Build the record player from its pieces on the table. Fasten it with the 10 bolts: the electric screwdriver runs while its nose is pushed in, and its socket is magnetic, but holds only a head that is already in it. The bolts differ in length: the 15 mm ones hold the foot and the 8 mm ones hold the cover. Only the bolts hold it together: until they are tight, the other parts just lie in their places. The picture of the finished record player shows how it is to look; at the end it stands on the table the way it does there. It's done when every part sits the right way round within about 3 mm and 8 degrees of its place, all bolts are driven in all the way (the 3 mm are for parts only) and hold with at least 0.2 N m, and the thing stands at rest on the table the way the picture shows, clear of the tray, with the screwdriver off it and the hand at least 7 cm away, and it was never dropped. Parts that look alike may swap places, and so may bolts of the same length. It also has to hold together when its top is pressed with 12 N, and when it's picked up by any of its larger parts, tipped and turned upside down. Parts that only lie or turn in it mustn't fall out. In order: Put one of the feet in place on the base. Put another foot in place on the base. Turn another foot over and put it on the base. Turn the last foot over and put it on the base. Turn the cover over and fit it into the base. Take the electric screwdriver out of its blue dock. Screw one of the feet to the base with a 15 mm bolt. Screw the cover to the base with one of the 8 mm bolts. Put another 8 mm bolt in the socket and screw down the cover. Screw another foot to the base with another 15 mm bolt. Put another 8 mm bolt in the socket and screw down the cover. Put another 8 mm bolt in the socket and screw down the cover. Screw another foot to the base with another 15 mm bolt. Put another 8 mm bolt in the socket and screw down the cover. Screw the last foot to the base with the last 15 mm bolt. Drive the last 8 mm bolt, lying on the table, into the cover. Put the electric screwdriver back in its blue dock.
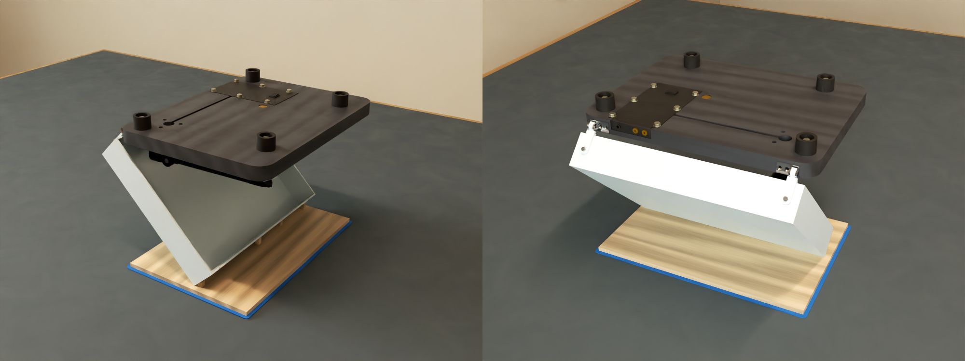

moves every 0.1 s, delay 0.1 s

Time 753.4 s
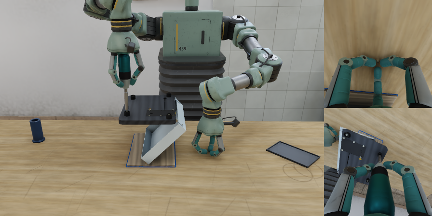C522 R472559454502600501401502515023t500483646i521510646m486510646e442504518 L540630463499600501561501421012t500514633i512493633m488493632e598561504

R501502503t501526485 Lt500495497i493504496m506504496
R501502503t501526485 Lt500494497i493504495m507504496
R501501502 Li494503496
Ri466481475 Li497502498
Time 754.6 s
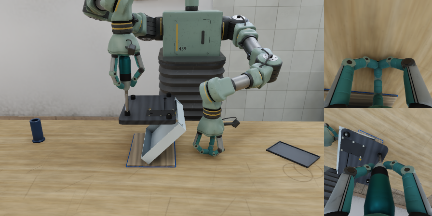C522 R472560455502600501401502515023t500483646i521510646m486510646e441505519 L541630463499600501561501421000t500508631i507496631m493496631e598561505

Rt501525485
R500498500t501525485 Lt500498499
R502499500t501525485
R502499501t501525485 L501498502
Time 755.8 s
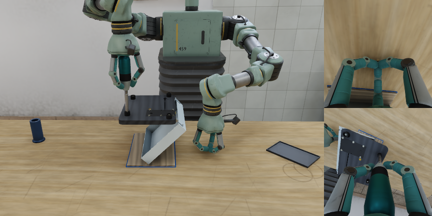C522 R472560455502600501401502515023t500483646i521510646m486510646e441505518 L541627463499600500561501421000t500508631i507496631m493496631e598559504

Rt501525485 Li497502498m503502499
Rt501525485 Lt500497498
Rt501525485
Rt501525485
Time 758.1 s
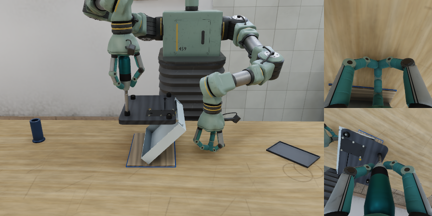C522 R472561455502600501401502515023t500483646i521510646m486510646e441505518 L541626464499600501561501421000t500508631i507496632m494496631e599559504

R500505501t501525485
Rt501525485
R500504501t501525485
Rt501525485
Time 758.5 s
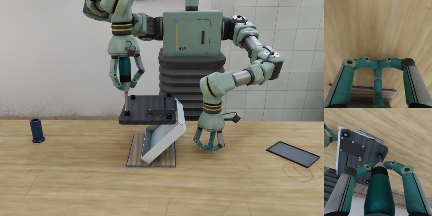C522 R472561455502600501401502515023t500483646i521510646m486510646e441506518 L541626464499600500561501421000t500508631i507496632m494496631e598559504

Rt501525485
R500503501t501525485
Rt501525485
R500503501t501525485
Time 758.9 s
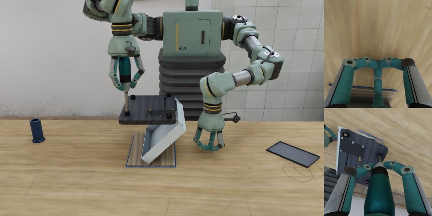C522 R472561455502600501401502515023t500483646i521510646m486510646e441506518 L541626464499600501561501421000t500508631i507496632m494496631e598559504

Rt501525485
R501503501t501525485
Rt501525485
R501503502t501525485
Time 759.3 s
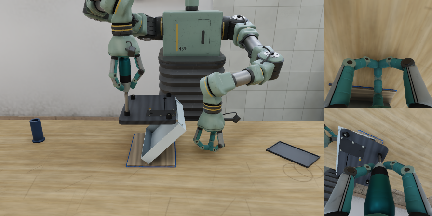C522 R472561455502600501401502515023t500483646i521510646m486510646e441506518 L541626464499600500561501421000t500508631i507496632m494496631e598559504

R500504502t501525485
Rt501525485
Rt501525485
R500503501t501525485
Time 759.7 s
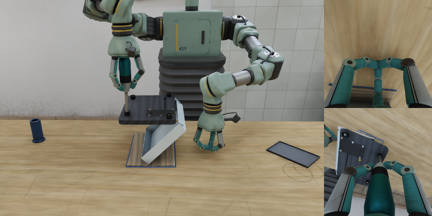C522 R472562455502600501401502515023t500483646i521510646m486510646e441506518 L541626464499600500561501421000t500508631i507496632m494496631e598559504

Rt501525485
Rt501525485m529484477
Rt501525485
Rt501525485
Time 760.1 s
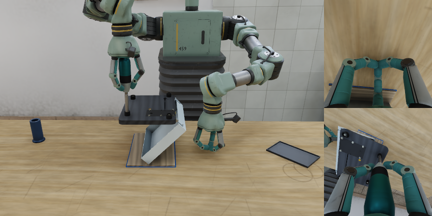C522 R472562455502600501401502515023t500483646i521510646m486510646e441506518 L541626464499600500561501421000t500508631i507496632m494496631e598559504

R501504501t501525485
Rt501525485
Rt501525485
Rt501525485
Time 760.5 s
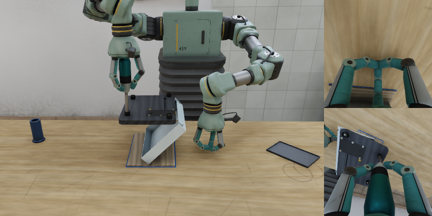C522 R472562455502600501401502515023t500483646i521510646m486510646e441506518 L541626464499600500561501421000t500508631i507496632m494496631e598559504

R500504501t501525485
Rt501525485
R500505501t501525485
Rt501525485
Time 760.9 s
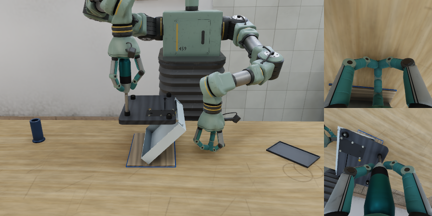C522 R472562455502600501401502515023t500483646i521510646m486510646e441506518 L541626464499600500561501421000t500508631i507496632m494496631e598559504

R500506501t501525485
Rt501525485
R500507501t501525485
Rt501525485
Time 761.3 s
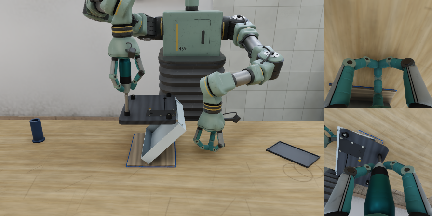C522 R472562455502600501401502515022t500483646i521510646m486510646e441507518 L541626464499600500561501421000t500508631i507496632m494496631e598559504

R500508501t501525485
Rt501525485
R500509501t501525485
Rt501525485
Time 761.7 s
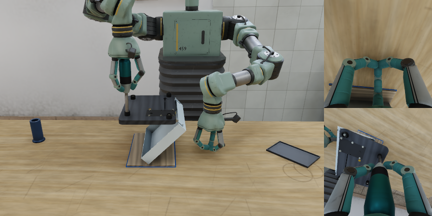C522 R472563455502600501401502515022t500483646i521510646m486510646e441507518 L541626464499600500561501421000t500508631i507496632m494496631e598559504

R500510501t501525485m529484478
Rt500526484i467483477m529482476
R500510501
hold
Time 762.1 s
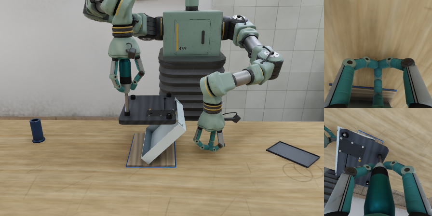C522 R472563455502600500401502515022t500483646i521511646m486509646e441507518 L541626464499600500561501421000t500508631i507496632m494496631e598559504

Ri467482477m529482476
hold
R500510501
hold
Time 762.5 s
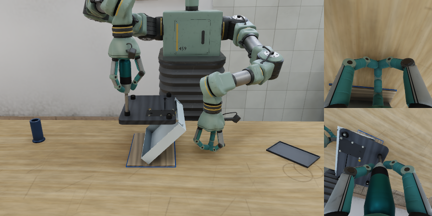C522 R472563455502600501401502514023t500483646i524507646m488512645e441507518 L541626464499600500561501421000t500508631i507496632m494496631e598559504

hold
R500511500
hold
hold
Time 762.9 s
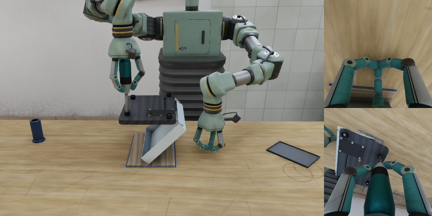C522 R472563455502600501401502515022t500483646i522510646m486510646e441507518 L541626464499600500561501421000t500508631i507496632m494496631e598559504

L500499500
hold
hold
hold
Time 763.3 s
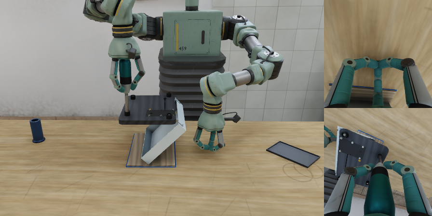C522 R472563455502600500401502515022t500483646i522510646m486510646e441507518 L541626464499600500561501421000t500508631i507496632m494496631e598559504

hold
hold
hold
hold
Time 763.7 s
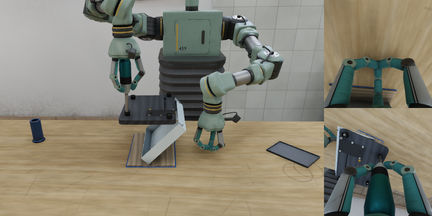C522 R472563455502600500401502515022t500483646i522510646m486510646e441507518 L541626464499600500561501421000t500508631i507496632m494496631e598559504

hold
hold
hold
hold
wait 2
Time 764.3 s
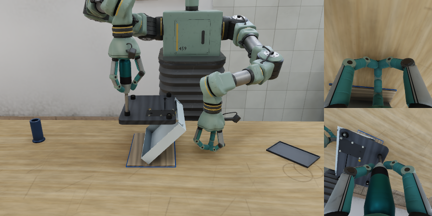C522 R472563455502600500401502515022t500483646i522510646m486510646e441507518 L541626464499600500561501421000t500508631i507496632m494496631e598559504

hold
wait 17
R499510501 L500498500
R499505501 L501490502e502500499
R499499501 L501482503500499501500
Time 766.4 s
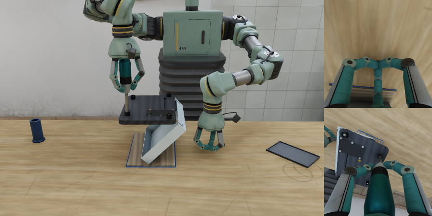C522 R472563455502600501401502515022t500483646i522510646m486510646e441507518 L541625464499600500561501421000t500508631i507496632m494496631e598558504

R500493501 L502478505501497502500
R501487501 L503478507503494503500
R502479502 L504482508506489504500
R506471504 L504487507509485506500
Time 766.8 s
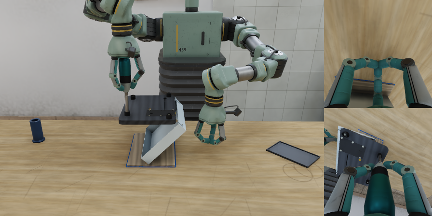C522 R472561454502600502401502515023t500483646i522510646m486509646e442506518 L542618465496600503566505425000t500508631i507496632m494496631e602556503

R514473509499498500500 L503490507511483507500
R522484513499496500500 L504492506511482507500
R528494514500494500500 L504493506512481507500
R529497513500494500500 L504494506512481506500
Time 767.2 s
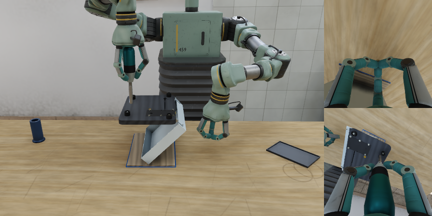C522 R479554458502600501401502510023t500483646i522510646m486509646e443502519 L542615468485598516580522445000t500508631i507496632m494496631e605558504

R531498514500494500500 L503494506513482506500
R531499515500495500500 L503493507513483505500
R532499516500495500500 L504493508514483504500
R532500516500495500500 L505493508514483504500
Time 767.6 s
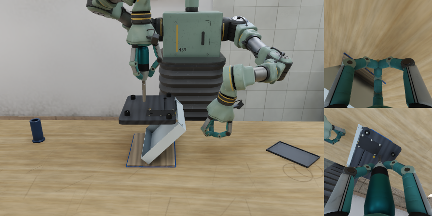C522 R488554462502600501400502505022t500483646i522510646m486509646e446501518 L543613469476594525587532464000t500508631i507496632m494496631e607560505

R533500516500494500500 L505493508514483503500
R533500515500494500500 L504493508515483503500
R533499515500494499500 L504493508515483502500
R532499515500494499500 L504493508516484502500
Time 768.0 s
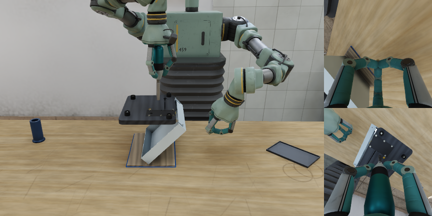C522 R499555467502600501400502497022t500483646i522510646m486509646e450500517 L544611472466587536591540489000t500508631i507496632m494496631e608562506

R532500516500494500500 L504493508516484502500
R531500515500494500500 L504493509517485501500
R532500516500494500500m529483477 L504493509517485501500
R532500515500495499500 L504493508517486500500
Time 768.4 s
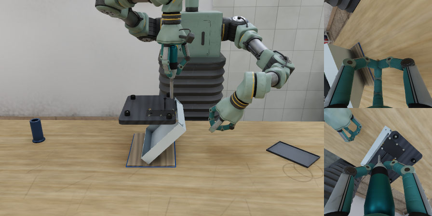C522 R510556471502600501401502490022t500483646i522510646m486509646e455500515 L545609475457578545590541514000t500508631i507496632m494496631e610564507

R533500515500494500500 L503493508518486500500
R532501515500494500500 L503493509518487499500
R532501515500494500500 L503494510519487499500
R531501515500495499500 L504494509519488498500
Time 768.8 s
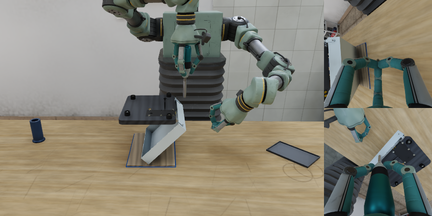C522 R521557476502600502401502483023t500483646i522510646m486510646e461500513 L546607477450568554586535537000t500508631i507496632m494496631e610566508

R532500515500495499500 L503493509519488498500
R531499515500494500500 L503493509519489498500
R531500515500494500500 L503493509520489498500
R531500515499494500500 L504494509520490498500
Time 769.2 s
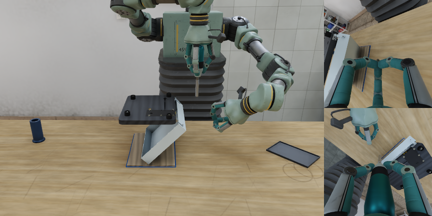C522 R534557481502600502403502476022t500483646i522510646m486510646e469500512 L548604480442554561579520557000t500508631i507496632m494496631e611568509

R530501515499494499500e523506494 L503493509520491497500
R528501514500494499500 L502493509520491497500
R525502513500495500500 L502493510521492496500
R521503511500496500500 L503494510521492496500
